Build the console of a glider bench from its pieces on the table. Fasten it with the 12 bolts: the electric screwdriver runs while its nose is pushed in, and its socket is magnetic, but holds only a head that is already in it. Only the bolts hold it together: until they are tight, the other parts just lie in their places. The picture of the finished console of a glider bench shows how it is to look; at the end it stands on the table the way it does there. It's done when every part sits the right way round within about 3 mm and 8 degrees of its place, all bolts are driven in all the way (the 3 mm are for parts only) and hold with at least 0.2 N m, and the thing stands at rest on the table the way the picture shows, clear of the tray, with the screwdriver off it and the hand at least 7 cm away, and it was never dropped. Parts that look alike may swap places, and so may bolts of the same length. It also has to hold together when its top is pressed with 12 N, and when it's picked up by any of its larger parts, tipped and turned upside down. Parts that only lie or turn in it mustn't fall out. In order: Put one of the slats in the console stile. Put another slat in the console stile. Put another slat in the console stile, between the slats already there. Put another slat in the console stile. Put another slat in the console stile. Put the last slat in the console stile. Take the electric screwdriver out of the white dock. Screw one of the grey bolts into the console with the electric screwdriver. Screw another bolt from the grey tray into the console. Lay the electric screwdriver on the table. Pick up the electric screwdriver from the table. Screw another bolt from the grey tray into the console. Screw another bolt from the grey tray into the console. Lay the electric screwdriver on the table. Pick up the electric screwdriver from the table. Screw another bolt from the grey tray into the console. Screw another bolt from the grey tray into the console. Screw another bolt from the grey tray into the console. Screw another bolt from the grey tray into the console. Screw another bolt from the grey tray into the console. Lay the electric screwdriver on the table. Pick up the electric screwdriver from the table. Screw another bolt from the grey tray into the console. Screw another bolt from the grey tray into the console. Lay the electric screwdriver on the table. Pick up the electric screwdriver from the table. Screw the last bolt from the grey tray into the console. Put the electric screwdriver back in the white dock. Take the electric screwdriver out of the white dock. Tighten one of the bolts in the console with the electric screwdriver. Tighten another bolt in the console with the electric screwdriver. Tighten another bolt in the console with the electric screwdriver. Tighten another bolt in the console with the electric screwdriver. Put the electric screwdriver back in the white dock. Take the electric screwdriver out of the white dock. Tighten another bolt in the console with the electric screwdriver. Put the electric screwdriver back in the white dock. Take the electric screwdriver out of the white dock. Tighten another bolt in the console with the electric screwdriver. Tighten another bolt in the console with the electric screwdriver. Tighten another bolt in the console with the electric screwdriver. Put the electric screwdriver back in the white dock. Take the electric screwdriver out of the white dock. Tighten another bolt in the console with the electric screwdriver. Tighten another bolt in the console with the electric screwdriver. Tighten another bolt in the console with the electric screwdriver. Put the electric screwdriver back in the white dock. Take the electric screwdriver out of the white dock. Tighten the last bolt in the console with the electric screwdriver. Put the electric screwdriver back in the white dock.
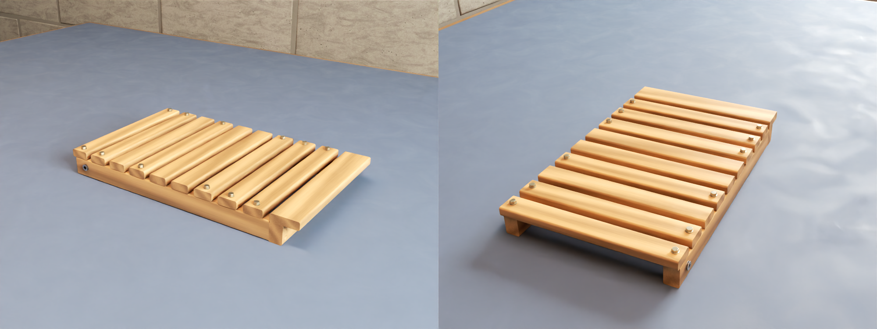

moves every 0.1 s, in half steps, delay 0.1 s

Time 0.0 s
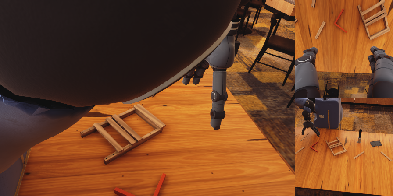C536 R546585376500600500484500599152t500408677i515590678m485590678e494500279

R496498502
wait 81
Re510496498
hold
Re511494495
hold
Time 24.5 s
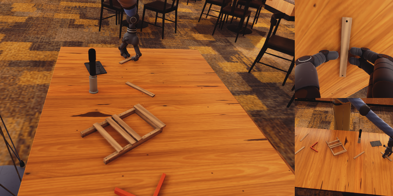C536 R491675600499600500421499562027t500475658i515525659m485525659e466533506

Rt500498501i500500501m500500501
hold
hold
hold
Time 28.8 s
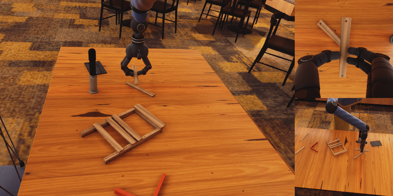C536 R502657516500600501401501486016t500480658i515518660m485518660e515507428

R511500393498470501500
R513498392498470501500
R513494397498472501500
R508500397498472501500e497512395
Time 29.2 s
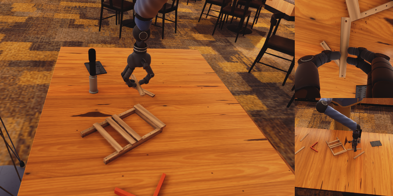C536 R505656493500600501407501464015t500480658i515518660m485518660e517508404

R510500396500470500500m500496499
R512498395500470500500e488502396
R514496394498472501500
R512504399497476499500
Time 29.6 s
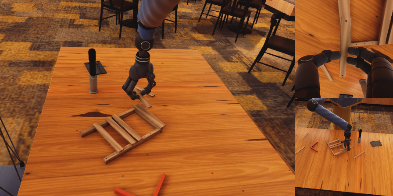C536 R508657470500600501417500444015t500480658i515518660m485518660e515509380

R509514405497484499500
R509514418500492500500e478512422
R507514440
R505508465e491504473
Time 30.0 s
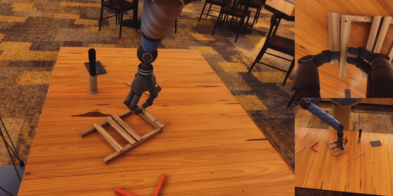C536 R511660447500600501425500433015t500480658i515518660m485518660e510512357

R500502485
hold
hold
hold
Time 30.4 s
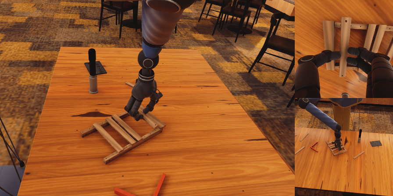C536 R512661444500600501425500433015t500480658i515518660m485518660e510511356

hold
hold
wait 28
R496498500
R490506496
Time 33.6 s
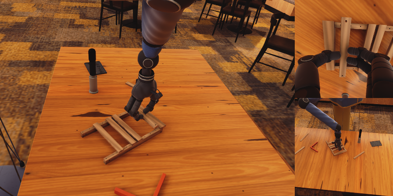C536 R512661444500600500425500434015t500480658i515518660m485518660e510511356

R484514494e500520496
R480522493m500496498e499532492
R481526491e499534492
R487522495e497532493
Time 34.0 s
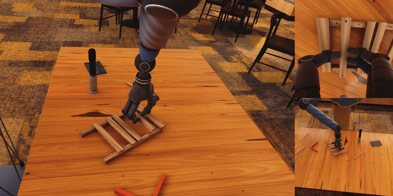C536 R509666443500600500425500434015t500480658i515518660m485518660e510514356

R496512500
hold
R498496501
R496498500
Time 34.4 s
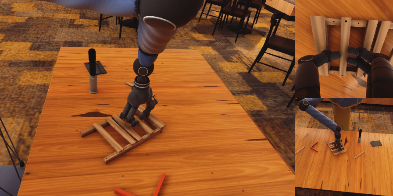C536 R508668443500600500425500434015t500480658i515518660m485518660e509518355

hold
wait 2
R497498499
R497500499e500510500
R498502501e499516498
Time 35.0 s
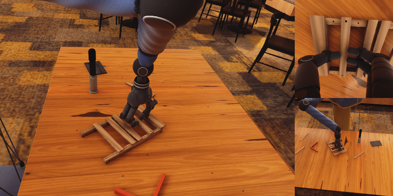C536 R508669443500600500425500434015t500480658i515518660m485518660e509518355

Rt500506497i500496498
R497498499t500503499i500498499m500498499e498512496
R496498500t500499500i500501500m500500501
Rt500498500i500502500m500502500
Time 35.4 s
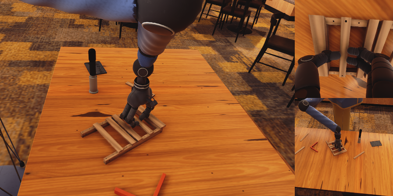C536 R508669443500600500425500434015t500480658i515518660m485518660e509520354

Rt500496500i500504500m500504500e499510498
hold
hold
hold
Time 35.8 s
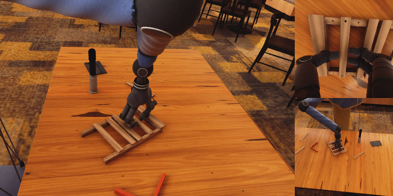C536 R508669443500600500425500434022t500477658i515522660m485521660e509521353

hold
R498496501e498508496
R498494501
R497488499t500497500i500503500m500503500e495512489
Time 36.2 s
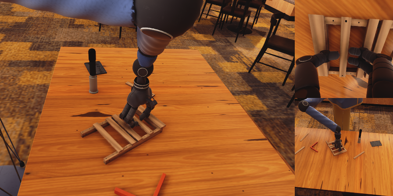C536 R508669443500600500425500434023t500477658i515522660m485522660e509522352

R499478498t500500501i500500501m500501500
R497470499t500495500i500505500m500505500e495510483
R498462501t500496500e492510482
R497474499i500504500
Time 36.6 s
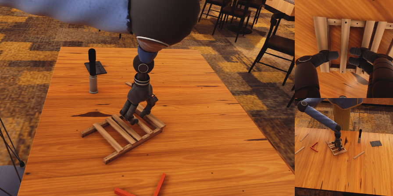C536 R508664443500600501425500434028t500474659i515524660m485525660e507523349

hold
hold
hold
hold
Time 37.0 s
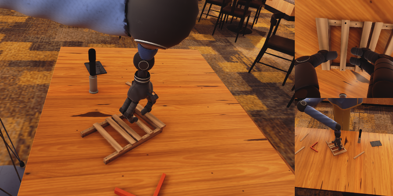C536 R508662443500600501425500434033t500471658i515527660m485527660e507524348

hold
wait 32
R497494499
R497486499e501490502
R498472501e502474504
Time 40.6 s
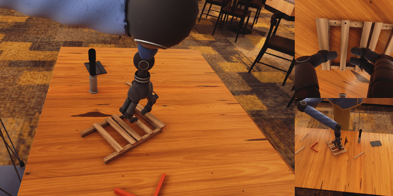C536 R508662443500600500425500434033t500471658i515527660m485527660e507524348

R496458502e502460504
R496448500e500452500
R497438499e500444500
R497436499e500442500
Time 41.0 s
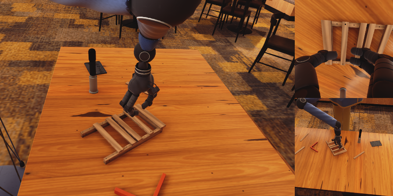C536 R508652443500600500425500434033t500471658i515527660m485527660e507515348

R497438499e501442502
R498442501e501446502
R497452499e501458502
R496466500e501470502
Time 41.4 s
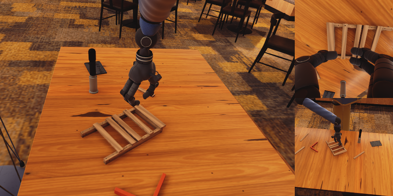C536 R508639443500600501425500434033t500471658i515527660m485527660e507502348

R496480500
hold
R497496499
hold
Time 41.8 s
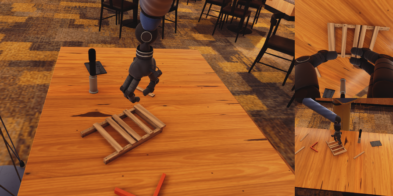C536 R508636443500600500425500434033t500471658i515527660m485527660e507498348

hold
hold
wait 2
B500500493
B500500479
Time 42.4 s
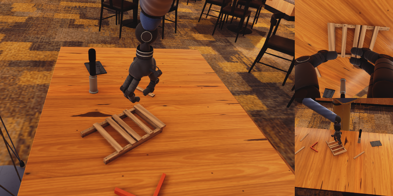C536 R508636442500600500425500434033t500471658i515527660m485527660e507498348

B500500463
B500500449
B500500439
B501500435
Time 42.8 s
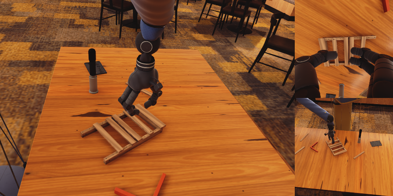C536 R508636413500600500416500446033t500471658i515527660m485527660e492498320

B501500436
B500500443
B500500455
B500499470
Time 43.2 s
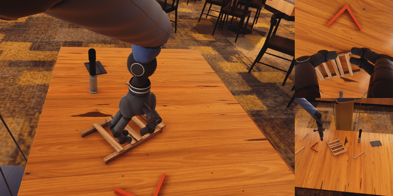C536 R504636385500600501409500460033t500471658i515527660m485527660e476498297

B500499486
hold
hold
hold
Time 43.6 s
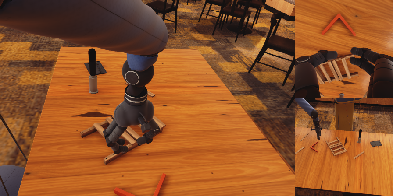C536 R503636378500600501407500463033t500471658i515527660m485527660e469498289

hold
hold
hold
hold
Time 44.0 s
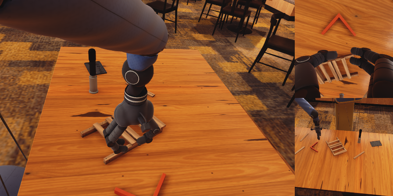C536 R503636377500600501407500463033t500471658i515527660m485527660e469498289

hold
hold
hold
hold
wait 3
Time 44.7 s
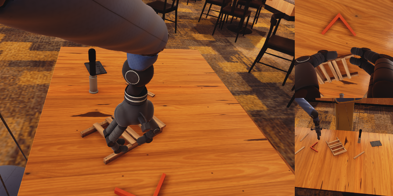C536 R503636378500600501407500463033t500471658i515527660m485527660e469498289

hold
R497498499
R491504484500492500500
R484510463500482500500e464530461
R478516444500474500500
R473520431500468500500
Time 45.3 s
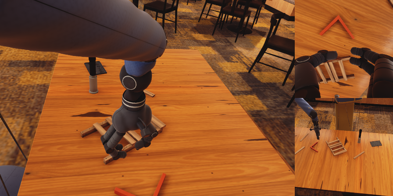C536 R500639370500600500412500452033t500471658i515527660m485527660e462503282

R474520429499464498500
R475524426499462498500
R475524426500462500500e433518450
R474524424500464500500
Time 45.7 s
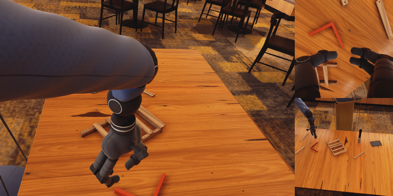C536 R495645354500600501429500429033t500471658i515527660m485527660e448508270

R474524424500464500500
R472524423499464498500e433512459
R472522423499464498500
R472522423500464500500
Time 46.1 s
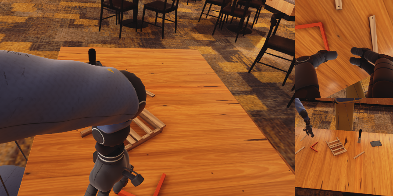C536 R490650339500600501449501414033t500471658i515527660m485527660e437510263

R472524423500464500500
R471526421499464498500
R472530423499474498500
R472534425500486500500
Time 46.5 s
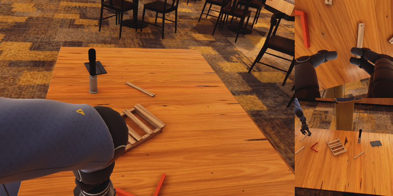C536 R484656321500600501474501404033t500471658i515527660m485527660e422512255

R479528441500494500500
R485520461e491486495
R491508480
hold
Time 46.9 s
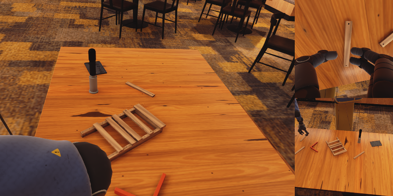C536 R481663309500600501478501403033t500471658i515527660m485527660e414510252

hold
R496498502
hold
hold
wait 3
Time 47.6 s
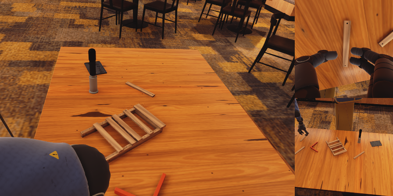C536 R481663309500600501478501403033t500471658i515527660m485527660e414510252

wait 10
R497510499499498498500e518492507
R498528494497496499500t500501500i500499500m500499500
R497540493497496499500e545486518
R498544490499496498500t500503500i500498500
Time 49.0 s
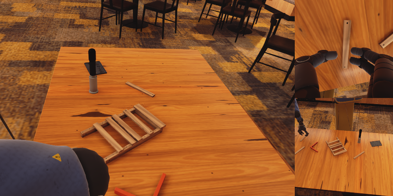C536 R481666309500600500479500402033t500471658i515527660m485527660e418509254

R498536494t500502500i500499500
R496526500502498499500t500504499i500498499m500498499e531498513
R496512502t500505498i500497498m500496498
Rt500505498i500496498m500496498
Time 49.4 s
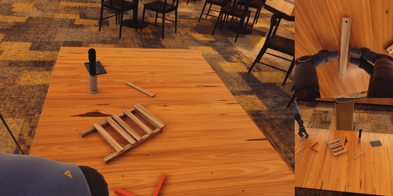C536 R481675307500600500481500402029t500474658i515526660m485526660e426508257

Ri500497499m500497499
Rt500496502i500501502m500501502
Ri500502502
Rt500496502
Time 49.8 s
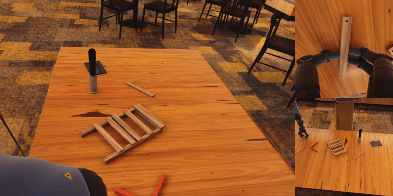C536 R481675307500600501481501402022t500478657i515522659m485523658e426507257

Rt500500501
Rt500503499i500498499m500498499
R497498499t500505498i500496499m500497499
Rt500506497i500495498m500495498
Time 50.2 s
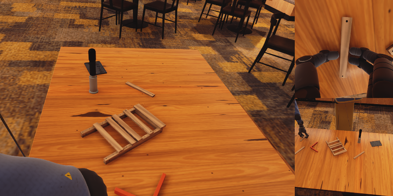C536 R481675307500600501481501402025t500476658i515523660m485523660e426507257

R498498501t500505498
Rt500504499i500497499m500497499
Rm500497500
Ri500497500
Rt500503499i500496499m500497499
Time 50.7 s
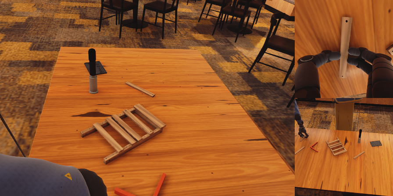C536 R481675307500600501481501402017t500481657i515520659m485520659e426507257

Rt500504499m500496499
Ri500496499
hold
Rt500505498
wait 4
R498488501
R498468501
R496442506i500495499m500496499
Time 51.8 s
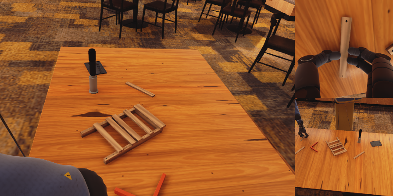C536 R481674307500600500481501402016t500481658i515519659m485519659e424507256

R495414513498504501500
R491414534498508501500t500506497
R486442569500516500500m500495498
R482472597500520500500
